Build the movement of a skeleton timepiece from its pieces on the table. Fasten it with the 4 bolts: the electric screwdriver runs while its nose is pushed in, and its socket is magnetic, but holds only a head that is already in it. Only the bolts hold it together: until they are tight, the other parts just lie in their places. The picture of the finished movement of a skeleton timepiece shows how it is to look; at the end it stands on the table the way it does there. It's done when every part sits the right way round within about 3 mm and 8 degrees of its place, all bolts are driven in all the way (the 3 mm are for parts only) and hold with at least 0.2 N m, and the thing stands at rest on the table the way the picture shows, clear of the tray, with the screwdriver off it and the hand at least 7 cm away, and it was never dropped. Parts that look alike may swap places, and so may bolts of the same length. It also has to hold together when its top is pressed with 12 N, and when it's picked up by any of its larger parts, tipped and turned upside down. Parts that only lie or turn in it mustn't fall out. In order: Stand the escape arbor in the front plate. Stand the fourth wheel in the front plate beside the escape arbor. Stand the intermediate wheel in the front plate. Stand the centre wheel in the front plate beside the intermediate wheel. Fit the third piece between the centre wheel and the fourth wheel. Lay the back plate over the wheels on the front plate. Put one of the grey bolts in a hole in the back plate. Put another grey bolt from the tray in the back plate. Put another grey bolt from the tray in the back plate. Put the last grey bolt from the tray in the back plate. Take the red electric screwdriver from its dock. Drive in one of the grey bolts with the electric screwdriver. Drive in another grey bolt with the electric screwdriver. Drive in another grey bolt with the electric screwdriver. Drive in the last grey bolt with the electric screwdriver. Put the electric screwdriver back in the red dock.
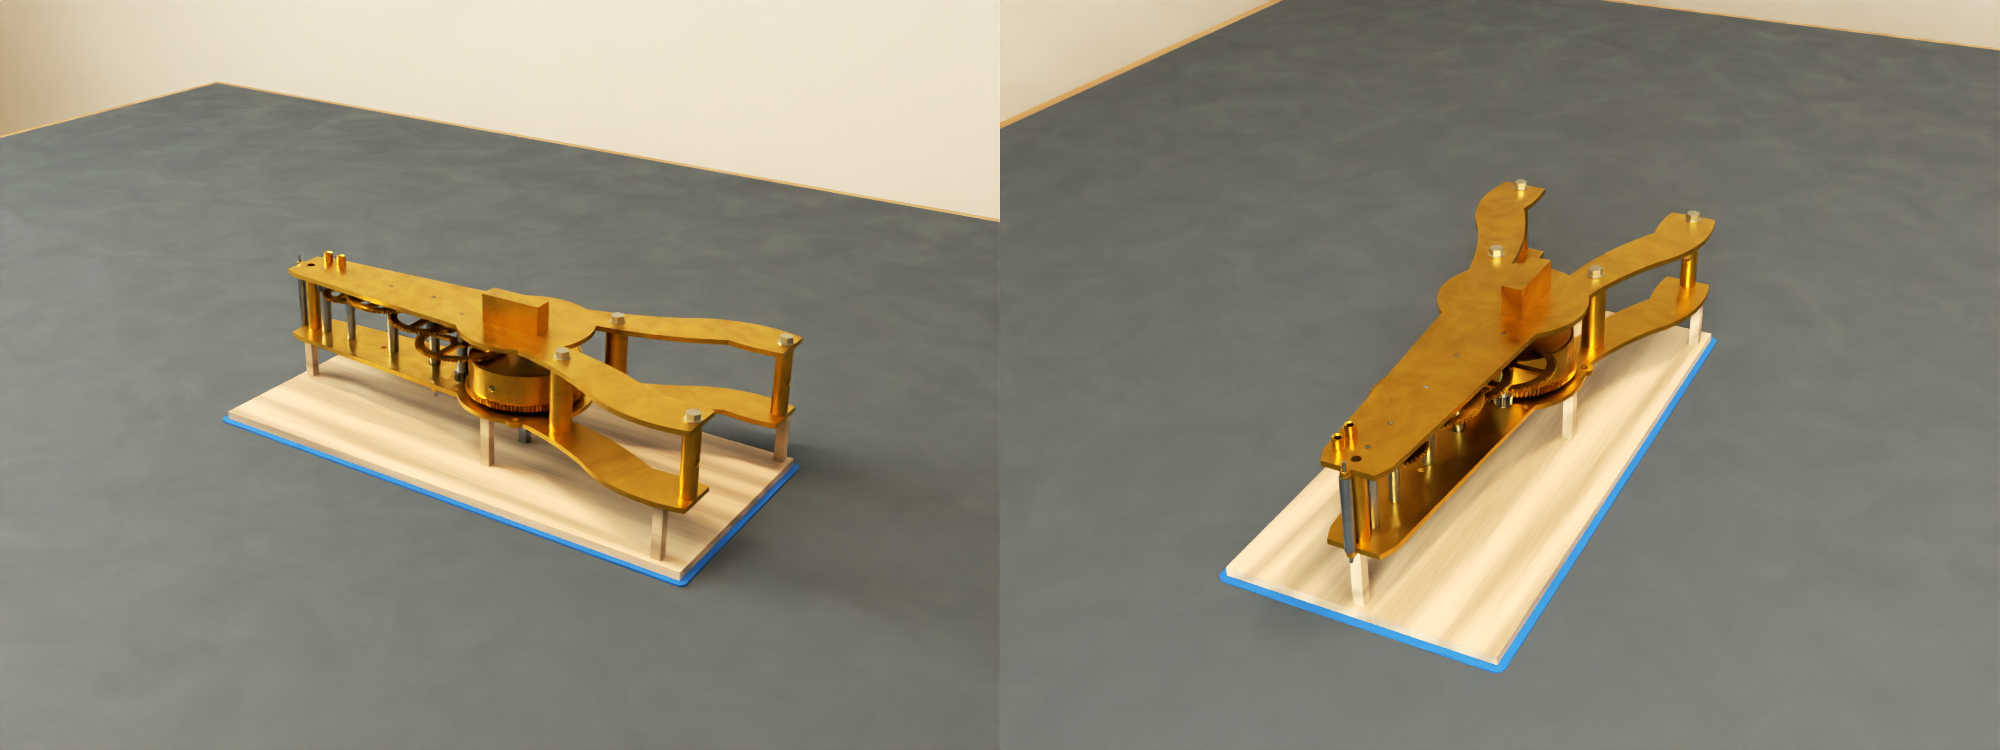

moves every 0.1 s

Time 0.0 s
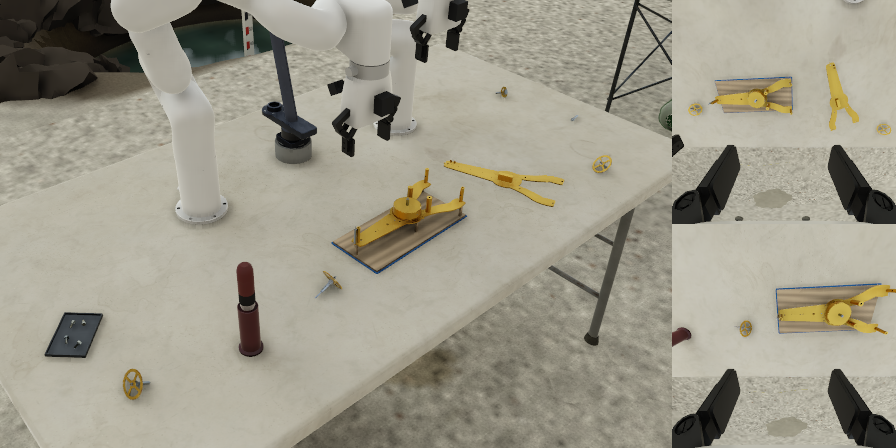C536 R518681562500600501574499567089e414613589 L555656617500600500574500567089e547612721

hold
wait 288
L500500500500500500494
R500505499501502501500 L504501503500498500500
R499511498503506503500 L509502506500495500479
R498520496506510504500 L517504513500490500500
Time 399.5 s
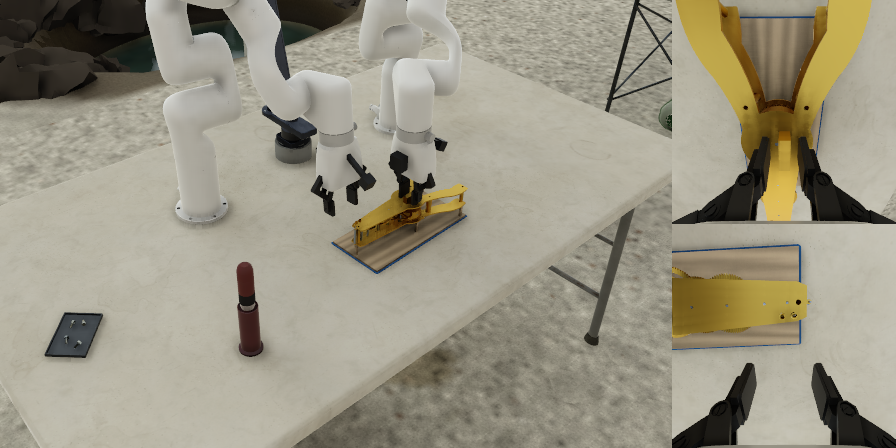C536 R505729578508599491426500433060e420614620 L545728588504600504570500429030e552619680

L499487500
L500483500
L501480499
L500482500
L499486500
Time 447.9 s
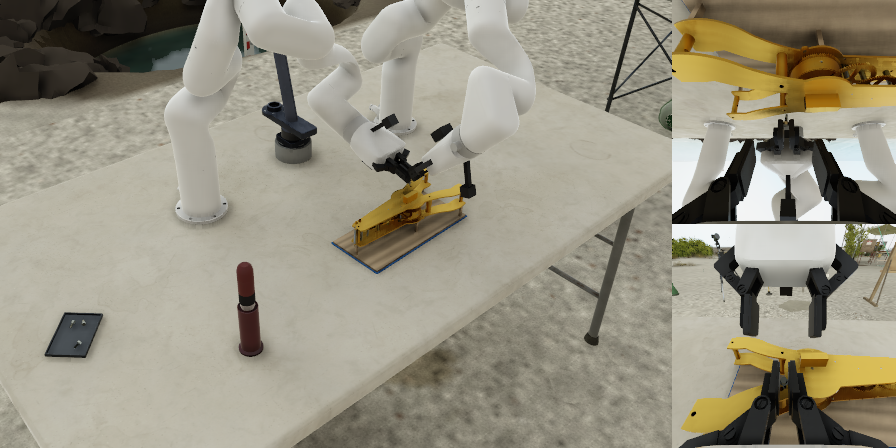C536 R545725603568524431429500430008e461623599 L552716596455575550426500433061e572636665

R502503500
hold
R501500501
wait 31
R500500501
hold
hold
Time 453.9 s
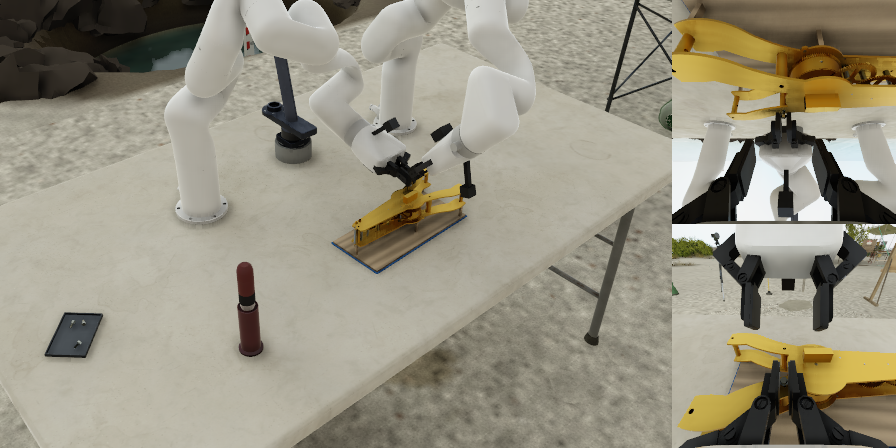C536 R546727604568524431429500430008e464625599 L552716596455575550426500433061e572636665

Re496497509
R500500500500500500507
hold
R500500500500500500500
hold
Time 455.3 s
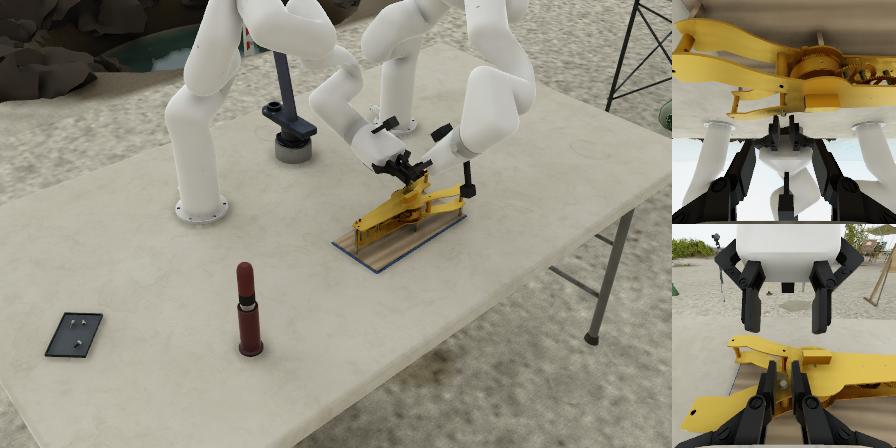C536 R545726604568524431429500430015e462624602 L552716596455575550426500433061e572636665

R499482500
R499480501
R499484501
R500489500
hold
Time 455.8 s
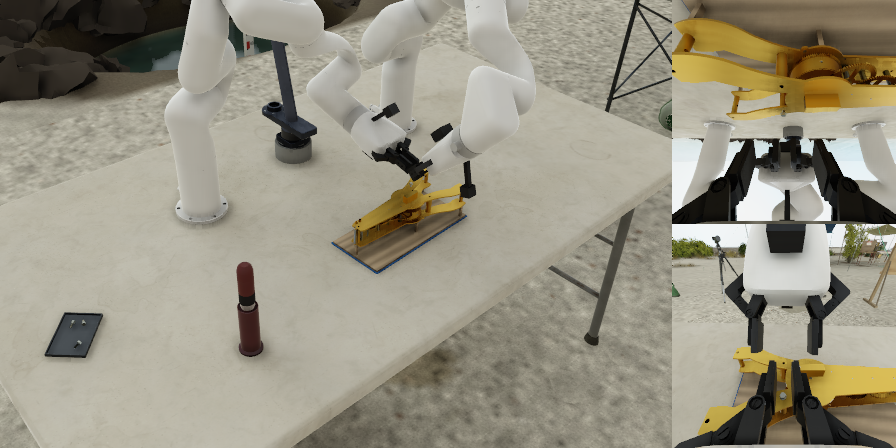C536 R545718604568524431429500430015e454619603 L552716596455575550426500433061e572636665

hold
R500500500
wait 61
R499500500 L500500499499500499500
R495498497502500501500 L503503496497500498500
R489495493504501504500 L508506491495500496500
R480491486507502507500 L514512486492500492500
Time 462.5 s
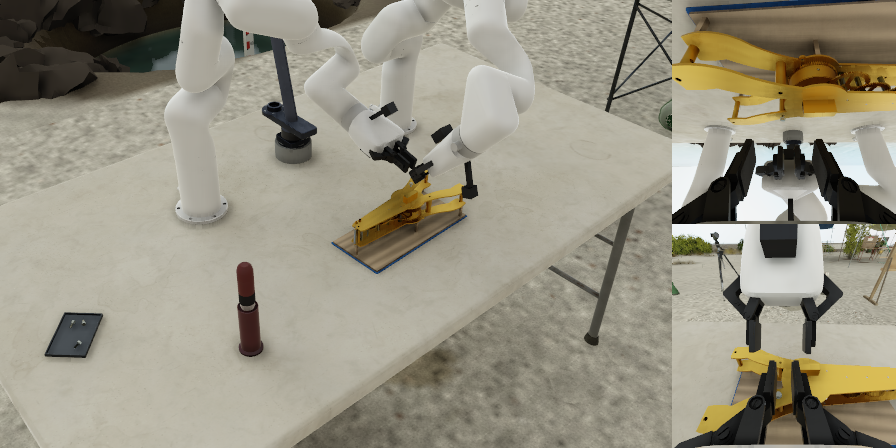C536 R543716603567528431429501430015e449617603 L554717595458578547426500433061e572636665

R471489481510502510504 L517514482488500490500
R462487476513503512500 L518515481488500489500
R457485474515503514500 L519514483489500490500
R458484473516503514500 L512510487492500493500
R459483472516503513500 L507506492494500495500
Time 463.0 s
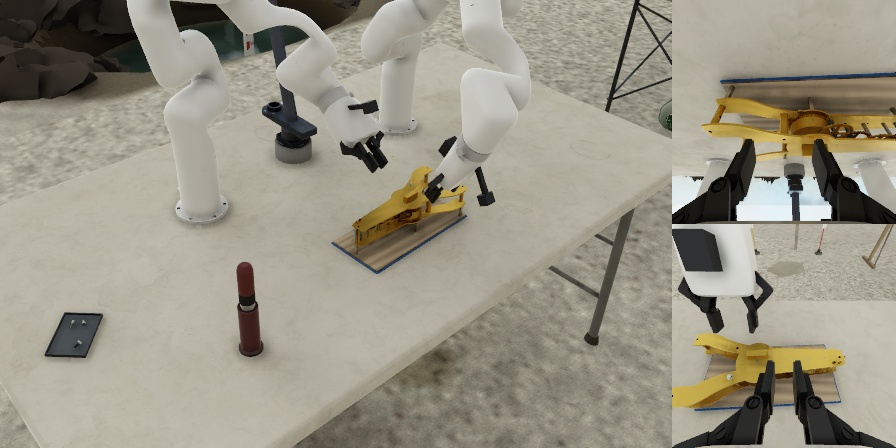C536 R523709590555555438425500434019e408614615 L562724586472591531426500433061e570634667

R457483472516503512500e432519494 L504503496
R454485473516503512500
R455489475517503513500
R455490475517504513500
R455489476517503514500
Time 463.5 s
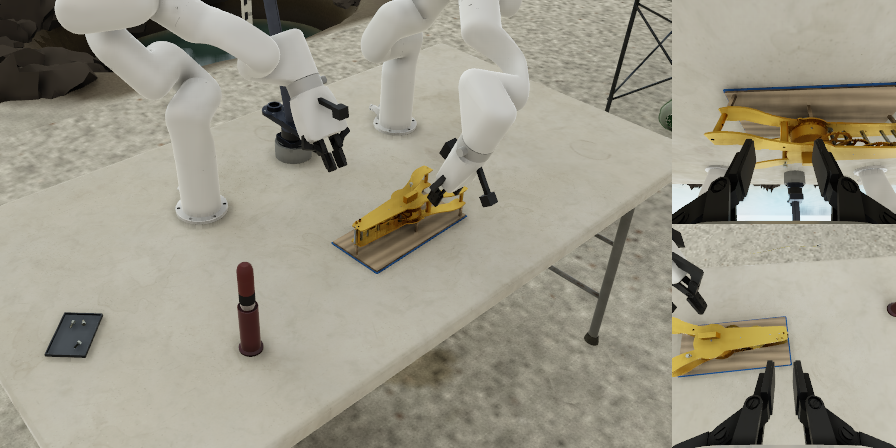C536 R502702577539579453422502437019e375628607 L563725585475592529425500433061e569633667

R455489476517503514504e471525484
R456486475517503513500
R456485474516503513500
R457484474516504513500e498503497
R457484473517504513500
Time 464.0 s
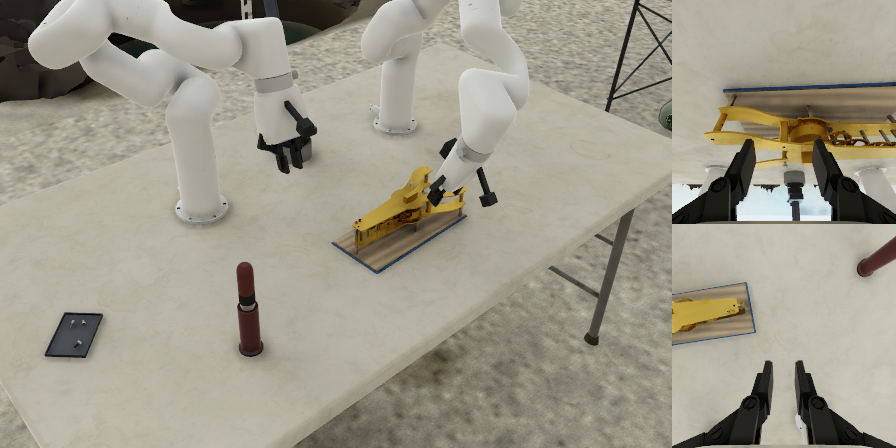C536 R477693562516597481419502442023e364638602 L563725585474592529425500433061e570633667

R460489474515503512500
R460495473512503510500
R461503476509503507503e501499503
R464508478505503505503
R466514479502503503503
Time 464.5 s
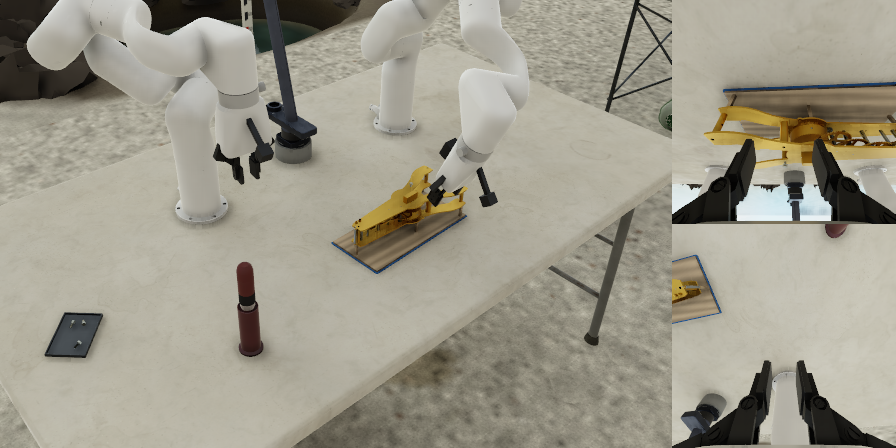C536 R456692549502600500416501446026e365637604 L563725585474592529425500433061e570633667

R469517481501502502495e494509511
R470519481500502501500
R472520482500502501500
R472519482499502500505e496507510
R472518482499502500500
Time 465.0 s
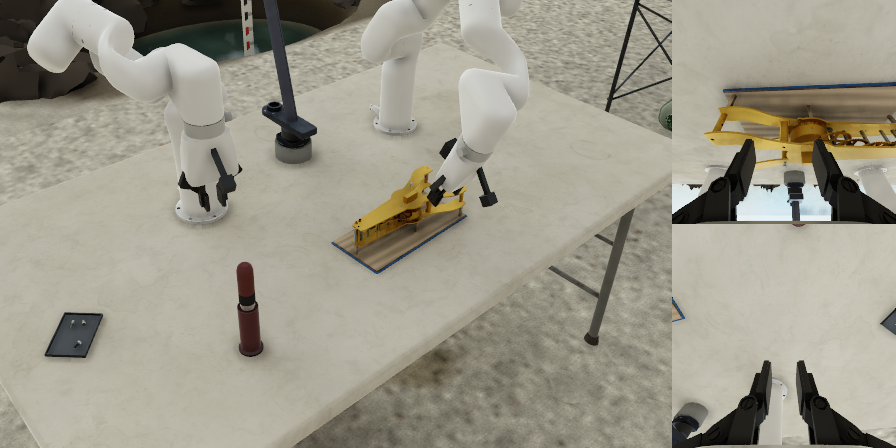C536 R441702538501600501414501450025e362641610 L563725585474592529425500433061e570633667

R472517482499502500500
R472518483500502501500e499503506
R470518483500502501500
R470517484499502500500
R470517483499502500500e499503505
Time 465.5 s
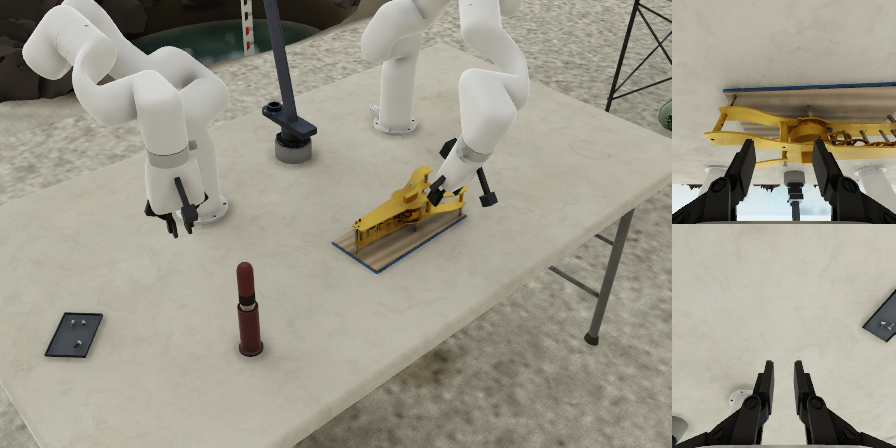C536 R427711529501600501412501452021e361643614 L563725585474592529425500433061e569633667

R471517482499502501500
R471517481499502501500
R470518480500503500500e499500495
R471518481
R471520481499502500500
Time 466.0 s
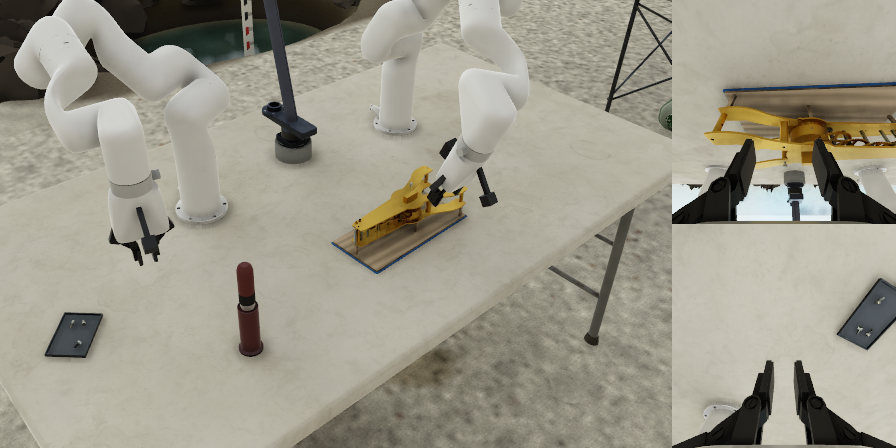C536 R409722518501600501410501456021e361643612 L563725585474592529425500433061e569633667

R471519481499502501500e497502491
R470518482499502501500
R470517481499502500500
R472517480499502500500
R472517479500502500500e494507484
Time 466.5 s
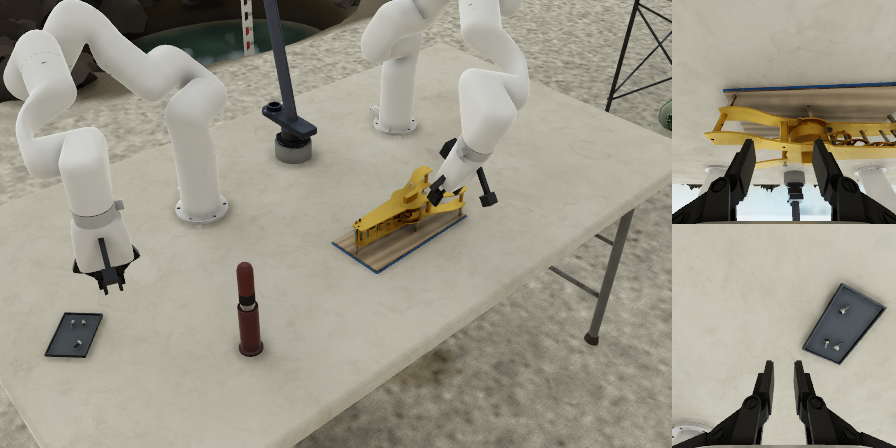C536 R394732508501600500408501460021e359644605 L563725585474592529425500433061e569633667

R473517480500502500500
R476515485
R480513488499501501500
R484509491
R491505494499501500500
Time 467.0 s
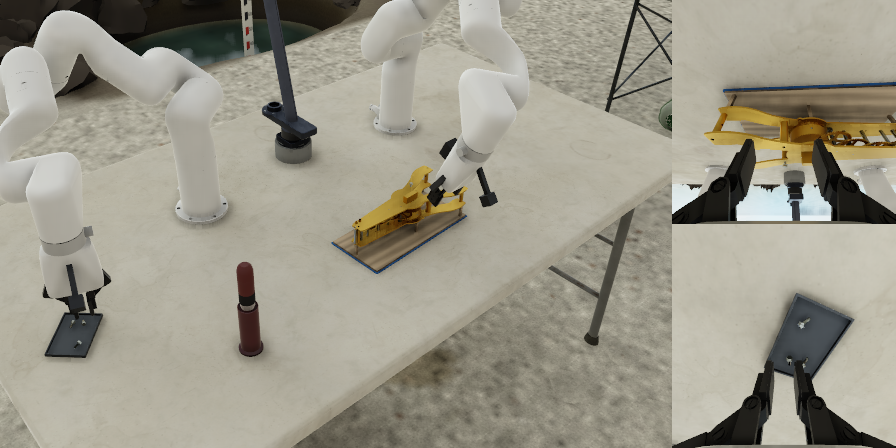C536 R382739499501600500408501462021e357648599 L563725585474592529425500433061e569633667

R496502497
hold
R500500500
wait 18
R500500500500500500503
R501503500
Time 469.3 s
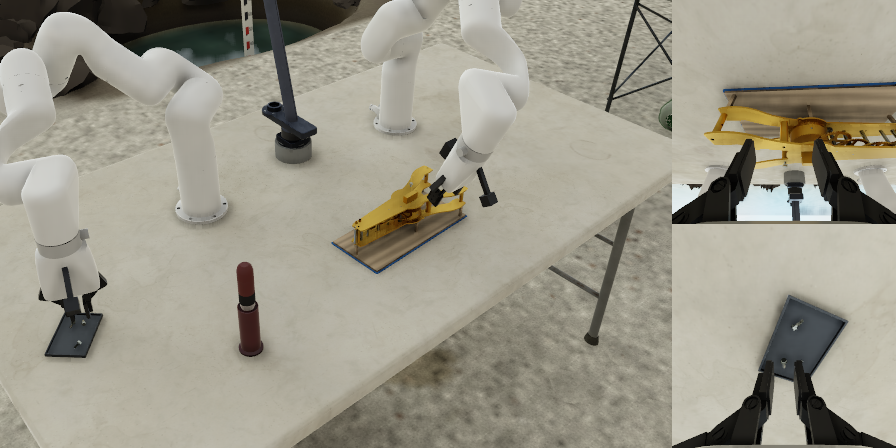C536 R380740499501600500407501463021e357648599 L563725585474592529425500433061e570633667

R501507500500499500494
R501511499
R500512499500499500490
R500511499500499500500
R501509499
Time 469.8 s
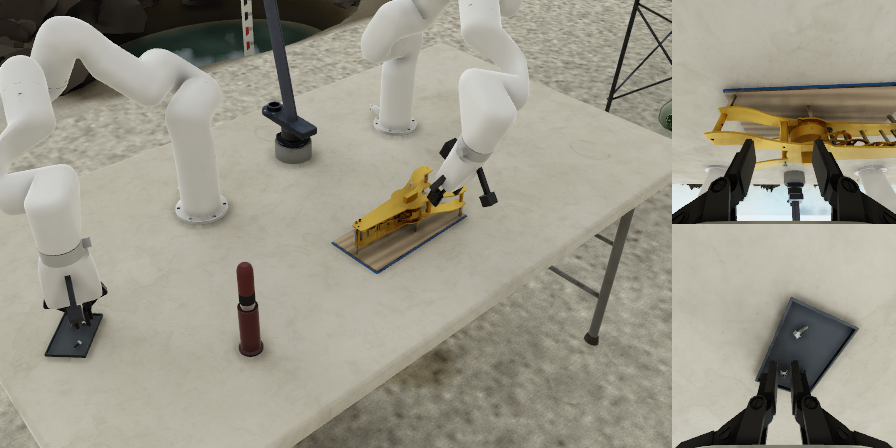C536 R381745498501600500408501461014e356650597 L563725585474592529425500433061e570633667

R501508499
R499507500e497506499
R499504500
hold
hold
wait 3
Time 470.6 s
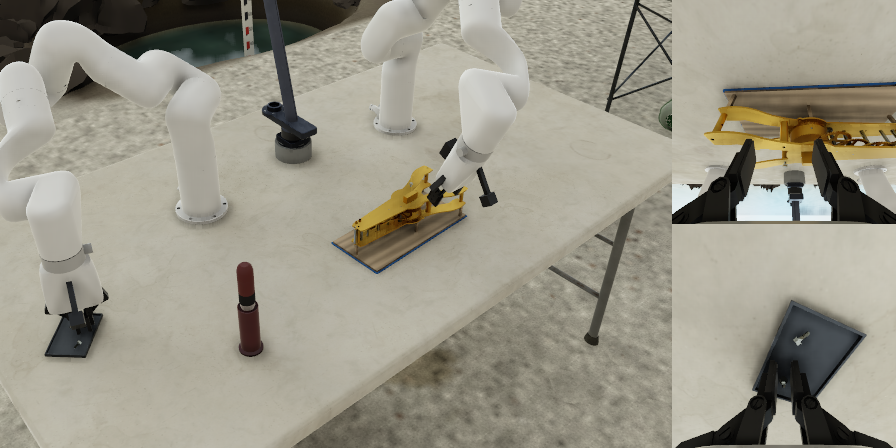C536 R381748498501600500408501461014e355652596 L563725585474592529425500433061e570633667

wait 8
R500501501
R500502502
hold
hold
R500501501
hold
hold
hold
hold
R500500501
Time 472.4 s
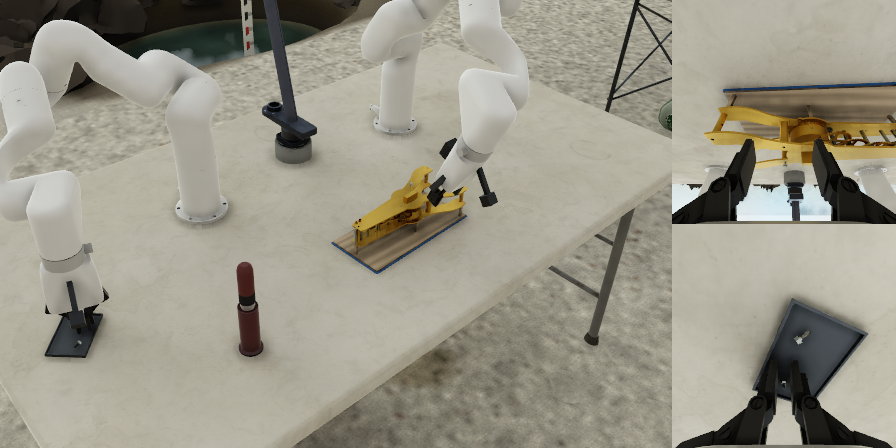C536 R381748499501600500408501461014e355652596 L563725585474592529425500433061e570633667

hold
R500500500
hold
hold
hold
hold
R500501500
R500502500
R500503500
hold
hold
hold
R500502500
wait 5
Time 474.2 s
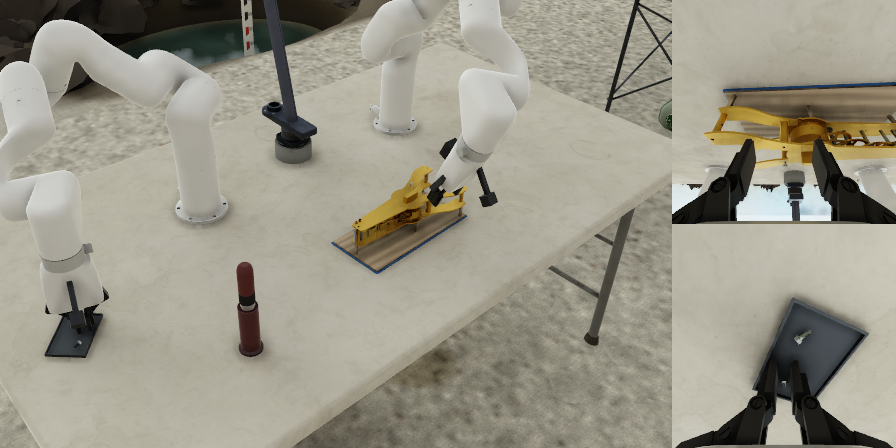C536 R381748499501600500408501461014e355652596 L563725585474592529425500433061e570633667

Re510483494
hold
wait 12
R500501501
R500500501
hold
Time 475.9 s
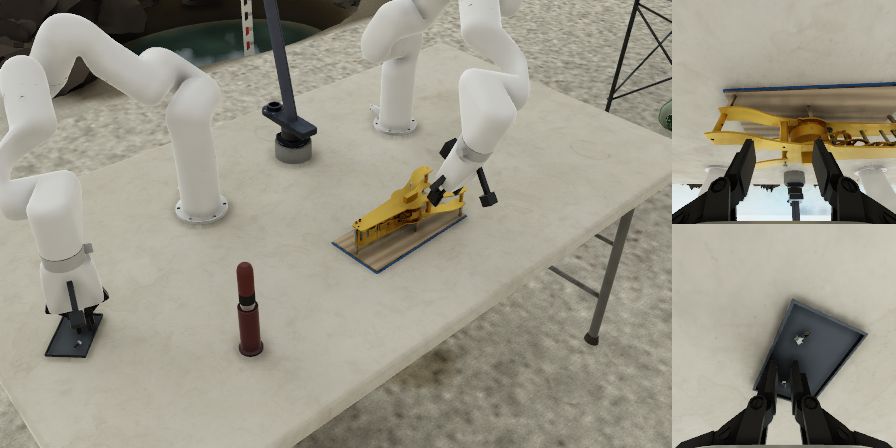C536 R381748499501600499408501461014e357647595 L563725585474592529425500433061e570633667

hold
R500500500
hold
Re502496498
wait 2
R500500499
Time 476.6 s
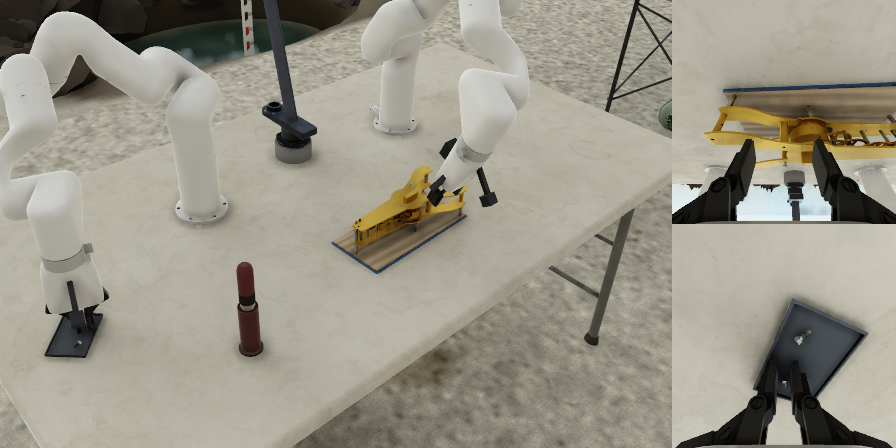C536 R381748499501600500408501461014e358646595 L563725585474592529425500433061e570633667

R501500498
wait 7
R500501500
R500502500
hold
R500502500
hold
hold
hold
hold
hold
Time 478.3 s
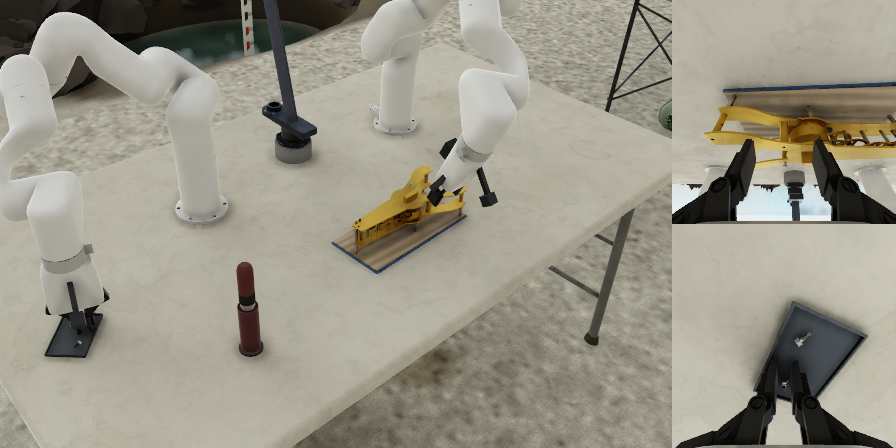C536 R381748498501600500408501461014e358647594 L563725585474592529425500433061e570633667

Re506492496
hold
R500502500
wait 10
R500502500500500501486
hold
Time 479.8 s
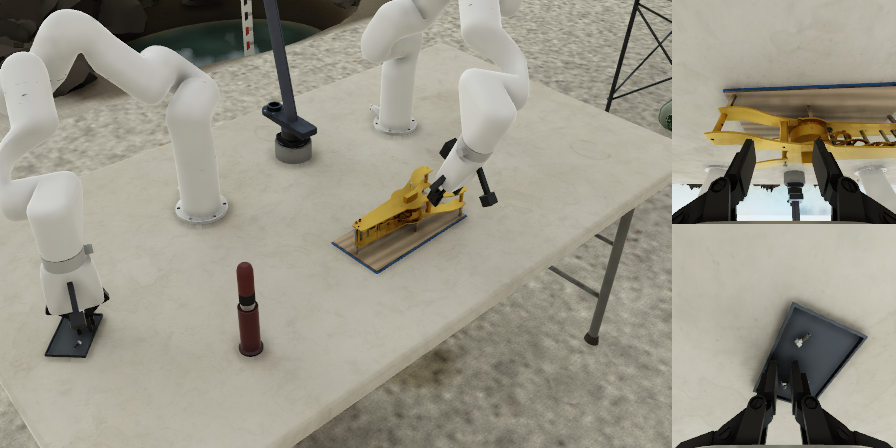C536 R381748498501600499408501461014e360644593 L563725585474592529425500433061e570633667

hold
hold
R499503501
hold
hold
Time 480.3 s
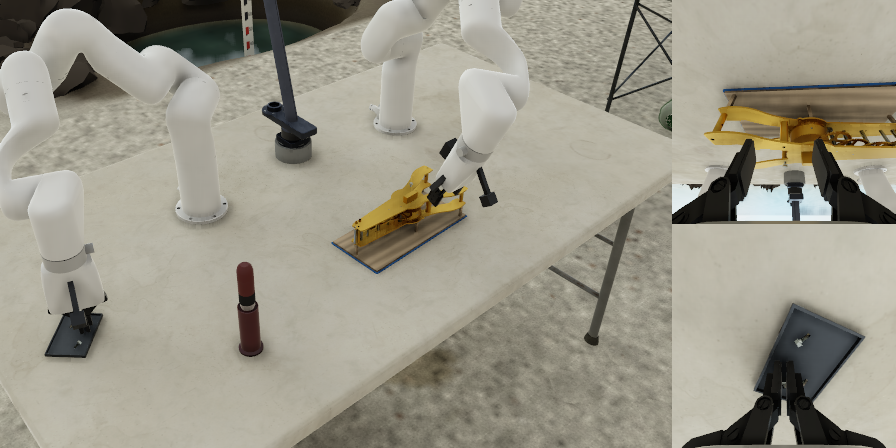C536 R381747498500600499408500461004e360644593 L563725585474592529425500433061e570633667

R499505502
hold
hold
hold
hold
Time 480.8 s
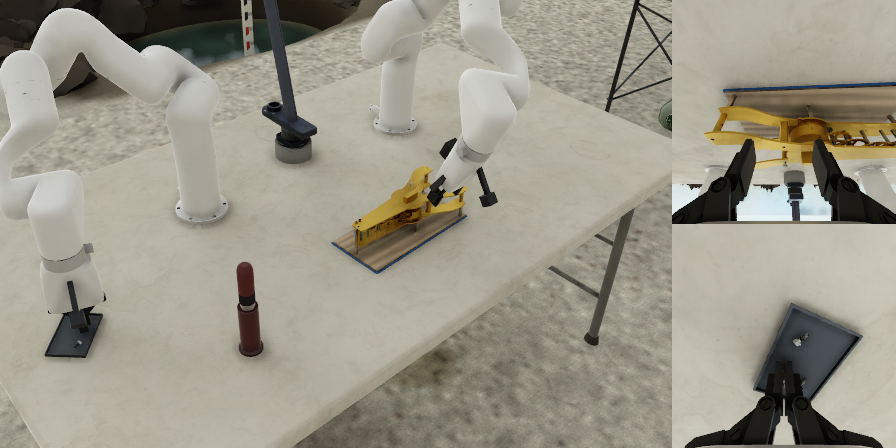C536 R381747497500600499408500461000e360644593 L563725585474592529425500433061e570633667

R500504503
R500498503
R499490503
R500481500
R500479499
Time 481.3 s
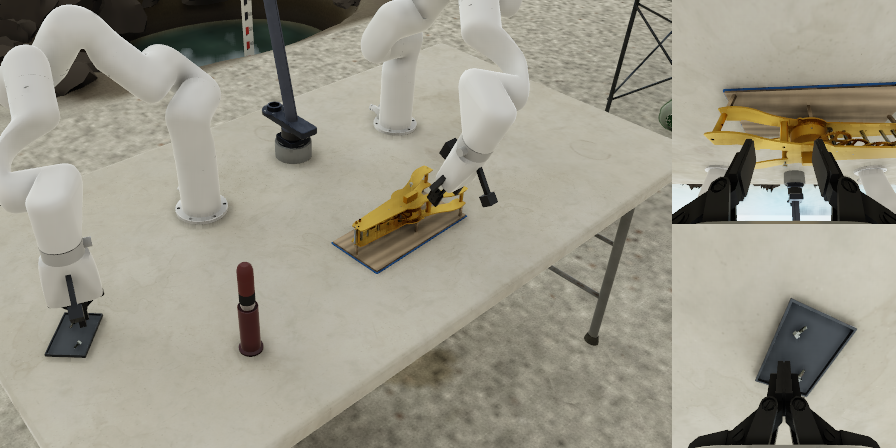C536 R381744498500600499408500461000e361642595 L563725585474592529425500433061e570633667

R500501500
hold
hold
hold
hold
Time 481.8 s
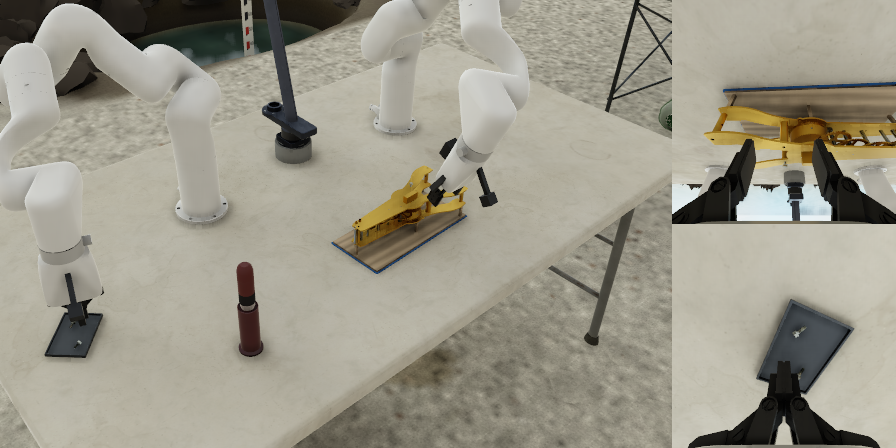C536 R381743498500600499408500461000e361642595 L563725585474592529425500433061e570633667

hold
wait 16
R500499500500500500514
R500498500500500500509
R500496501500500500520
R500493501
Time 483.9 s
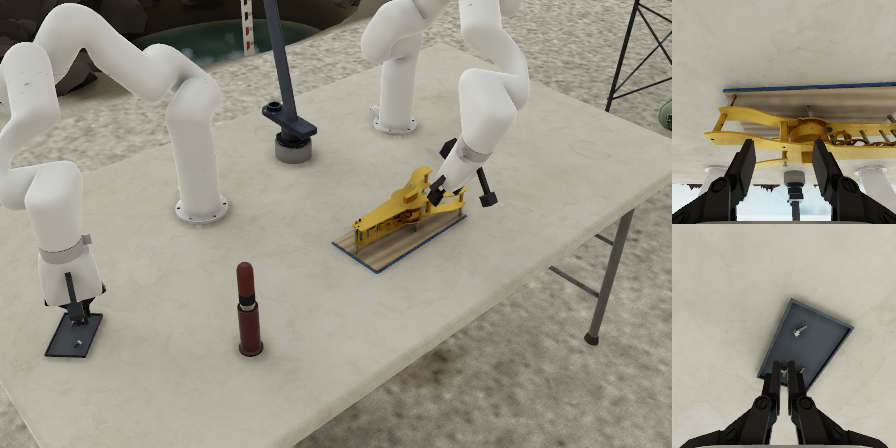C536 R381742498500600499408500461008e361642596 L563725585474592529425500433061e570633667

R500491500500500500530
R501490500
R500490500500500500538
R500491500
R499493500500500500526
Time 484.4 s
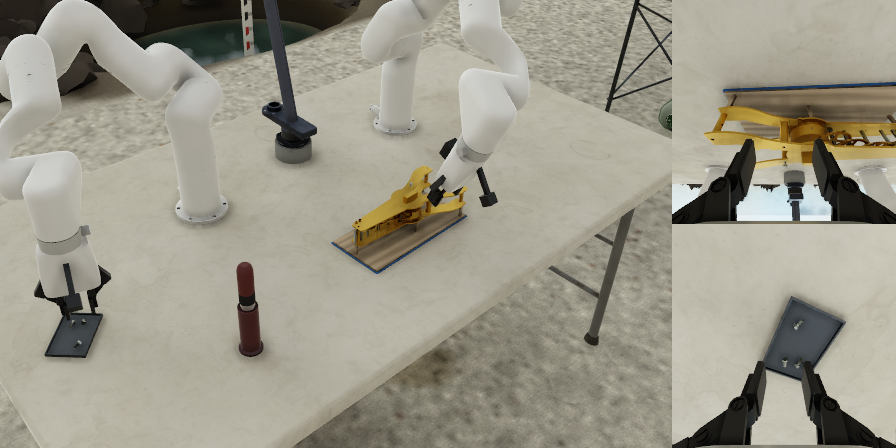C536 R381738499500600499408500461039e363640597 L563725585474592529425500433061e570633667

R499495500
R500497499
hold
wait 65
R500500500500500500493
R499501501
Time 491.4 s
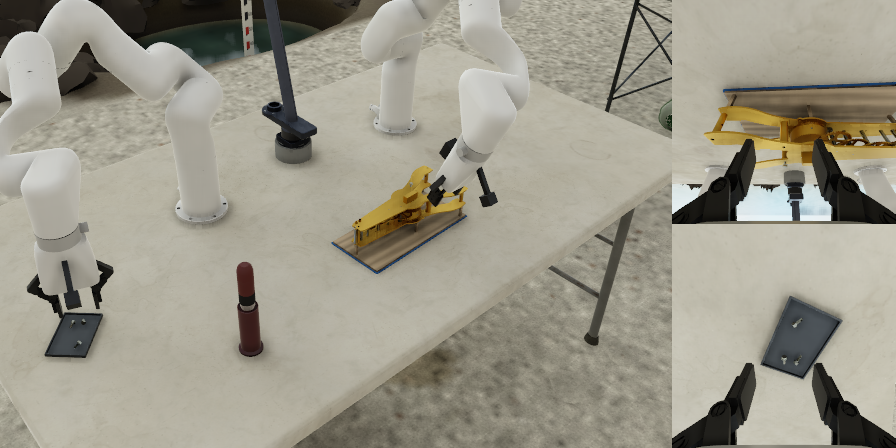C536 R381736498500600499408500461060e363639598 L563725585474592529425500433061e570633667

R499503501500500500477
R499506502
R500507502500500500473
R500506502
R500505501500500500487
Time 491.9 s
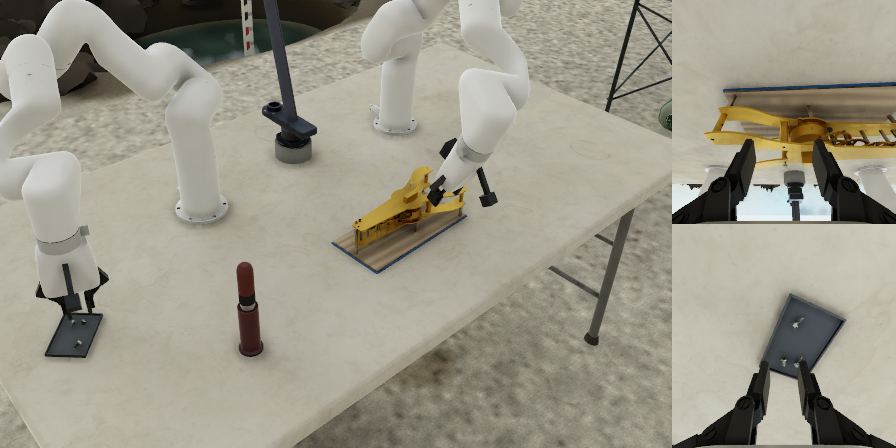C536 R380738499500600499408500461030e362640598 L563725585474592529425500433061e570633667

R500504501
R500503501
R500501500
hold
hold
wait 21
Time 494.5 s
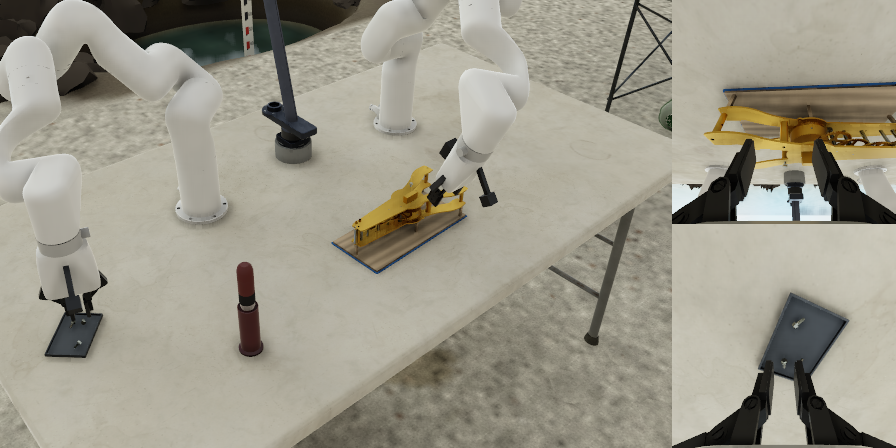C536 R380740499500600499408500461022e362640598 L563725585474592529425500433061e570633667

R500503500500501500497
R500507500
R501511501501500500493
R500513502
R500512501
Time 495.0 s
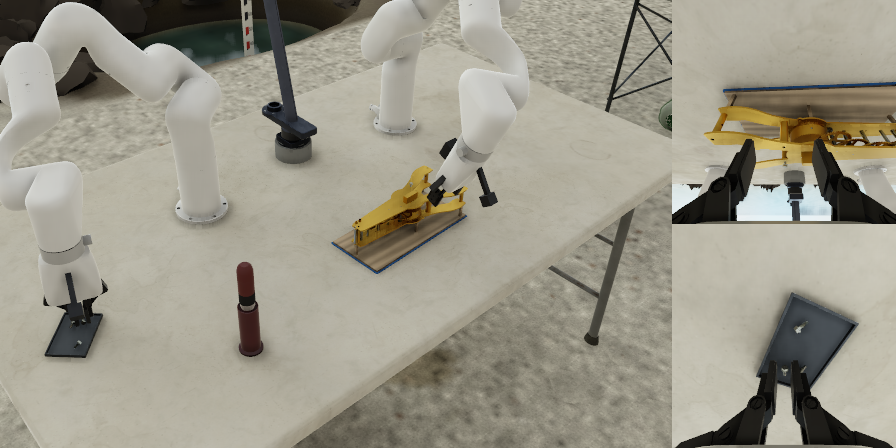C536 R380744500500600500408500461015e361641596 L563725585474592529425500433061e569633667

R500511501
R501508500
R500507500
R500504500
hold
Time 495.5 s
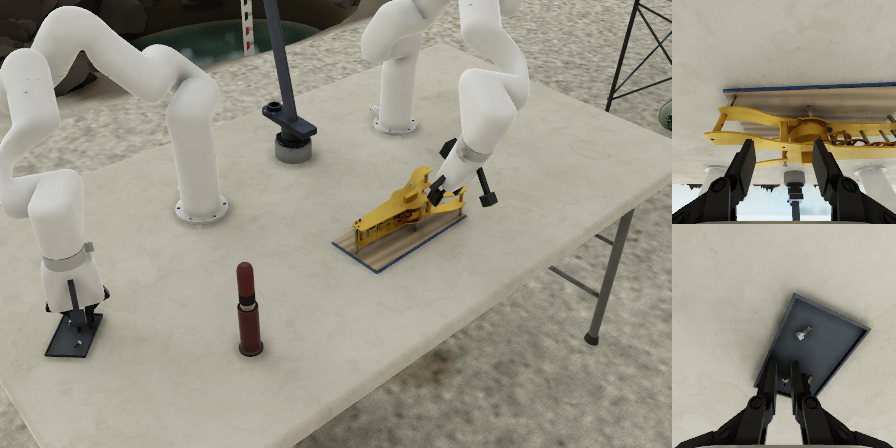C536 R381748500500600500408500461015e361643594 L563725585474592529425500433061e570633667

hold
hold
hold
hold
hold
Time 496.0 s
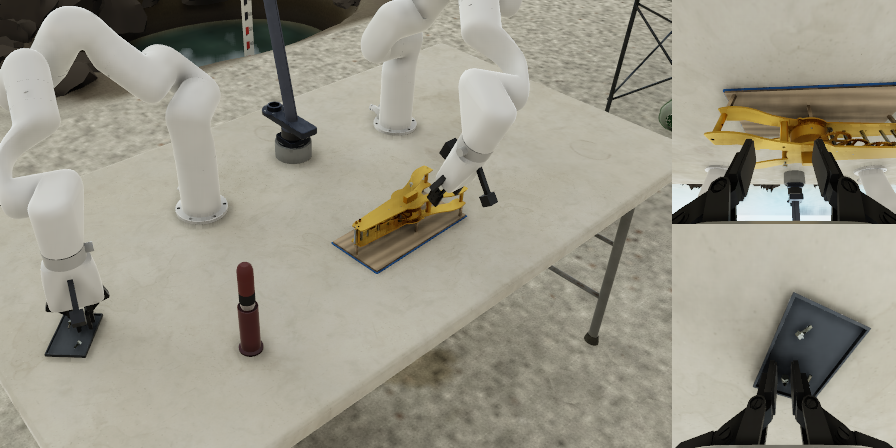C536 R380748500500600500408500461014e361643594 L563725585474592529425500433061e570633667

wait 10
R500501499
hold
hold
hold
hold
hold
hold
hold
R501501500
hold
hold
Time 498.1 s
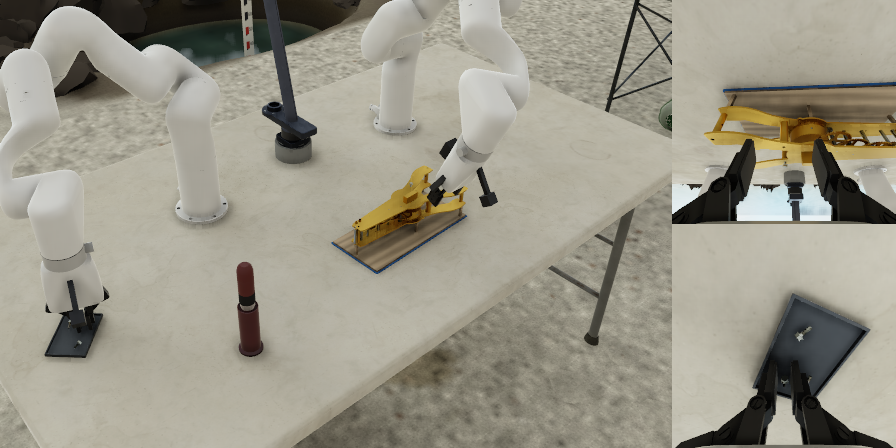C536 R380748500500600500408500461014e361643594 L563725585474592529425500433061e570633667

hold
hold
R501501500
hold
hold
R501502500
hold
R501503501
hold
hold
R501503500500500500500
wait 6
Re505494496
hold
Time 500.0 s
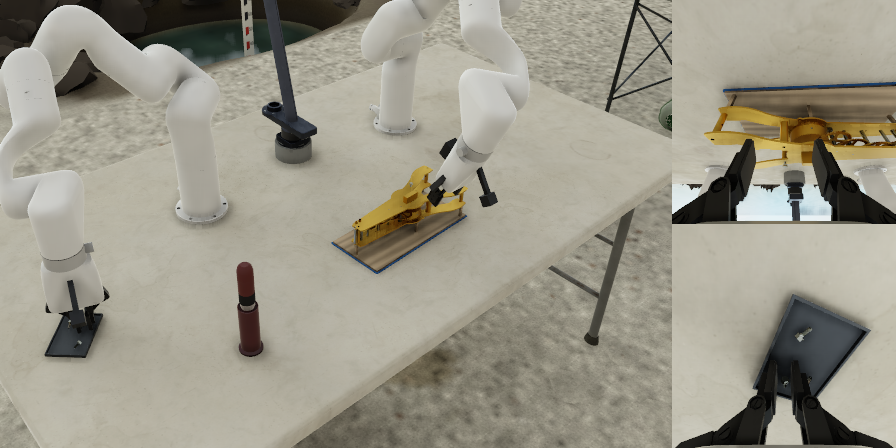C536 R381748499500600500408500461014e361642594 L563725585474592529425500433061e570633667

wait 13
R501502501
R501501501
R501500501
hold
hold
R500501500
hold
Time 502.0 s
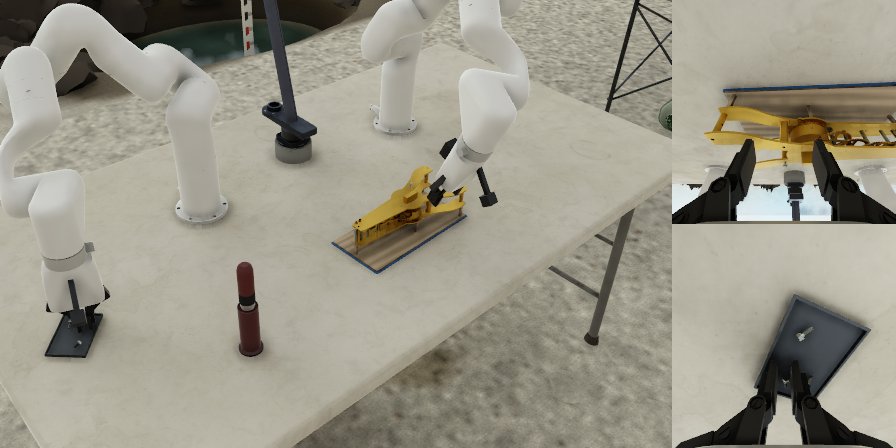C536 R381748500500600500408500462014e362641594 L563725585474592529425500433061e570633667

hold
hold
R500500499
R500500498
hold
R500500498
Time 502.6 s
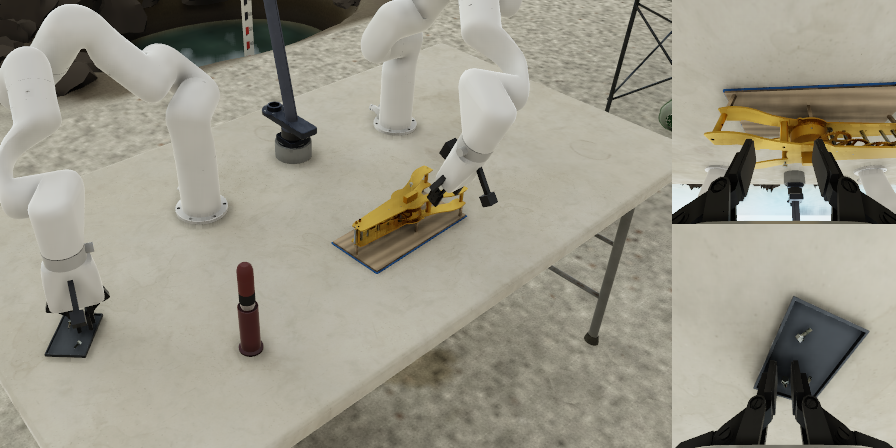C536 R381748499500600500408500461014e362641593 L563725585474592529425500433061e570633667

R500500499
hold
hold
hold
R500501500
hold
R500502500
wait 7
Re506493497
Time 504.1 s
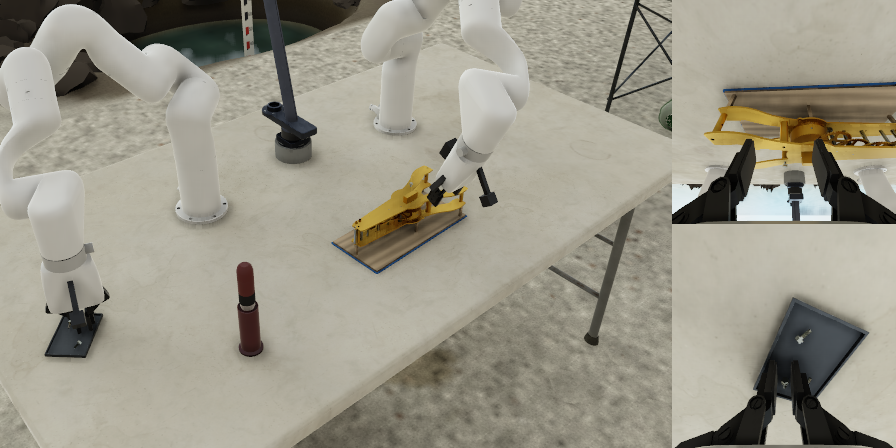C536 R381748499501600500408500461015e362641593 L563725585474592529425500433061e570633667

hold
hold
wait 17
R500501501500500500486
hold
hold
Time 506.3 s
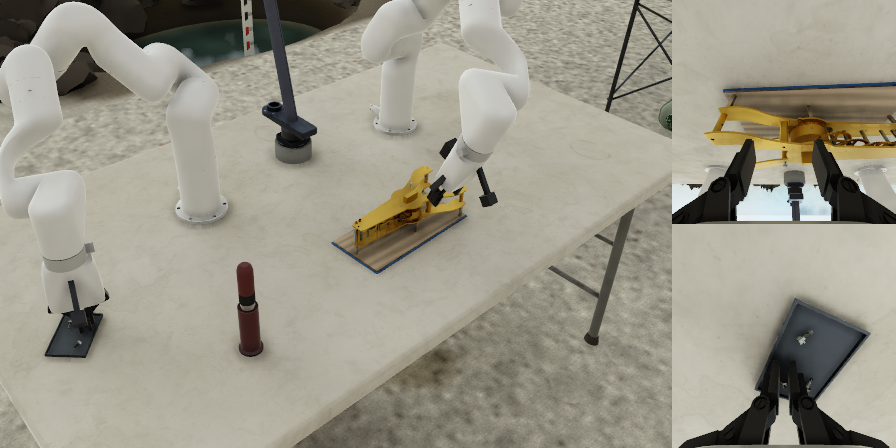C536 R381748499501600499408501461008e363640592 L563725585474592529425500433061e570633667

hold
hold
hold
hold
hold
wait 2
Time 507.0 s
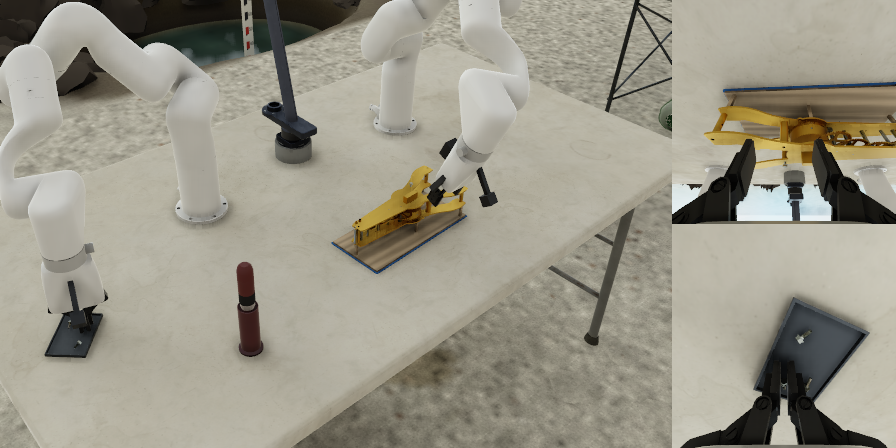C536 R381748499500600500408500461006e363640592 L563725585474592529425500433061e570633667

hold
R500500500
R500495500
R500489501
R499482500
R500480499
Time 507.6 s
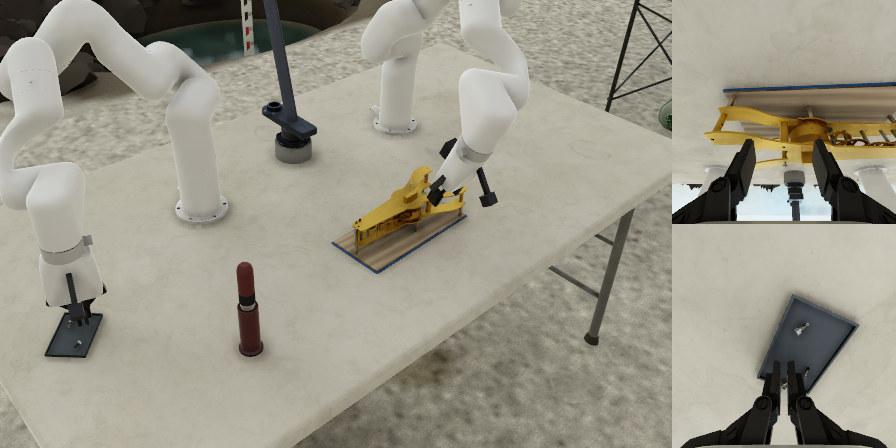C536 R381744499500600500408500461006e365638594 L563725585474592529425500433061e570633667

R500482498
R500489500
R500495500
hold
hold
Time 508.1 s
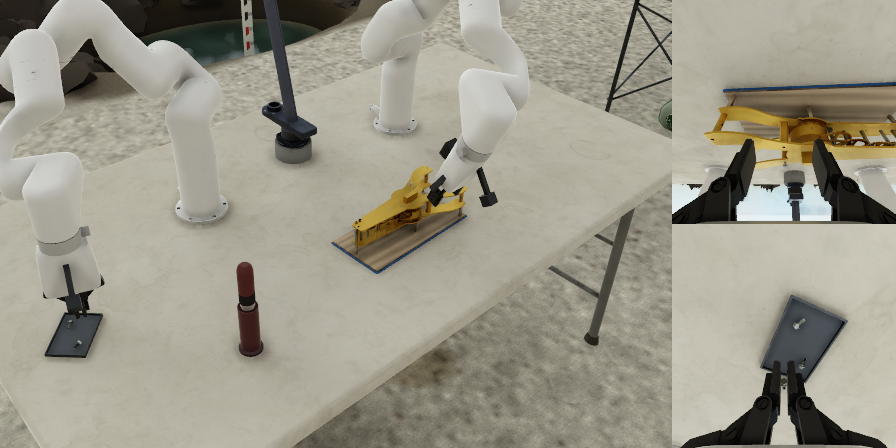C536 R381738499501600500408500461006e366636596 L563725585474592529425500433061e570633667

hold
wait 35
R502499501
R507497504
R515494508500499500500
R525491514500498500500
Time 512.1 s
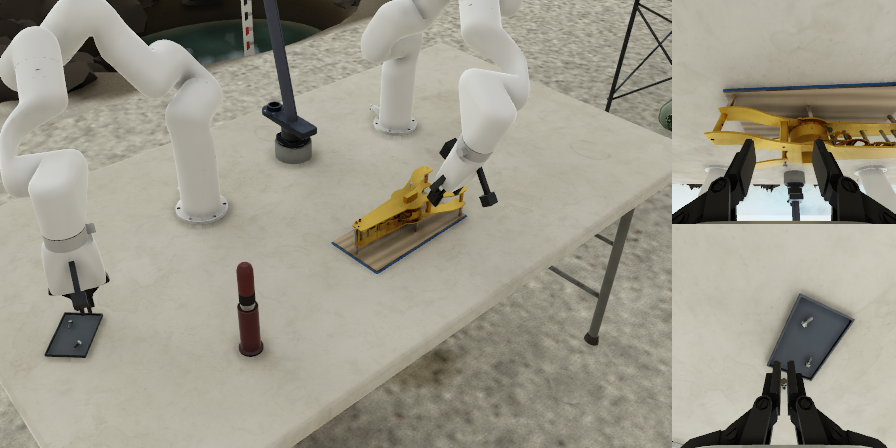C536 R384737501501600499408500461006e367635598 L563725585474592529425500433061e570633667

R534488518500498500500
R539485521500498500500e509491517
R542483523501497500500
R544484524501497500500
R544485523501497500500e502499513
